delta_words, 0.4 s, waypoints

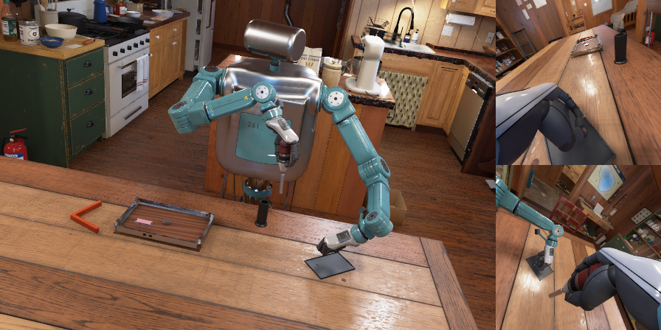R 186 569 1225, 3 100 -1, 69 -3 -72, 26, tips 16 26 124, 24 66 125, 6 66 124. L 381 884 1190, -9 93 37, 96 -1 28, 0, tips 18 -39 106, 20 -52 108, 7 -45 62. Base. Camera 911, 5 44 90, 99 -12 0

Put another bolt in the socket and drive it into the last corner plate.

R right 12 down 19 away 3 tipnear 3 cw 4 tipright 7 close 15t503533487i497486495m499485493 L left 53 up 60 away 11 tipaway 20 ccw 6 tipleft 8t500496498i500504498m500500500
